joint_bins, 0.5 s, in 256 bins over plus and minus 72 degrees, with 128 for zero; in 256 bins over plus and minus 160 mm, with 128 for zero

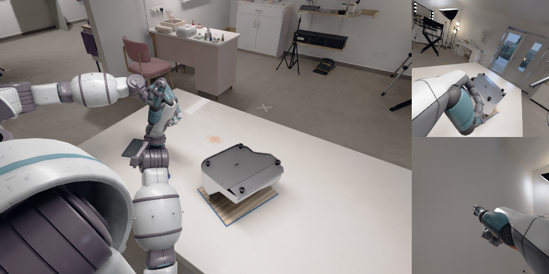R joints 13 7 -38 127 31 37 58, 411 58 601, 5 61 79, 57 -67 48, 0, tips 84 117 98, 32 55 90, 7 56 86. L joints 60 58 -63 96 131 -55 -11, 586 158 286, -52 -63 -58, -76 65 -3, 0, tips 25 -50 133, 28 -65 135, 9 -56 79. Torso joints 560. Base. Camera 16 -441 884, 63 46 -63, 58 -81 -1

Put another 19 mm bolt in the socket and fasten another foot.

129 127 127 122 127 133 129 0 128 128 128 128 128 128 128 128 128 128 131 127 135 130 133 132 0 128 128 128 128 128 128 128 128 128 129 128 128 128
